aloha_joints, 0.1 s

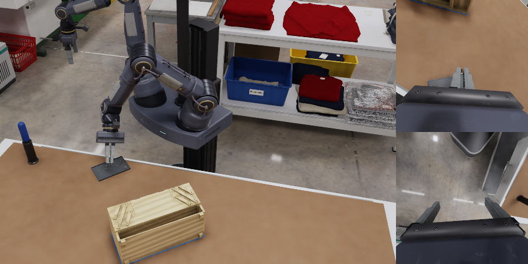R joints 81 -11 28 102 -7 72 -7, 235 -489 311, 0 0 -100, 71 71 0, 110. L joints -38 59 2 105 -79 59 -14, 462 30 92, 50 43 -75, 82 -52 25, 6. Torso joints 507. Base. Camera 1134 1082 1186, -60 -51 -62, -66 75 2
[-0.662, 1.031, 0.034, 1.841, -1.387, 1.034, -0.244, 0.06, 1.420, -0.195, 0.487, 1.774, -0.121, 1.263, -0.120, 1.00, 0.507, 0.000, 0.000, 0.000]

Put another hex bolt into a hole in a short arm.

[-0.636, 0.936, 0.032, 1.859, -1.302, 1.036, -0.094, 0.00, 1.420, -0.195, 0.487, 1.774, -0.121, 1.262, -0.120, 1.00, 0.507, 0.000, 0.000, 0.000]
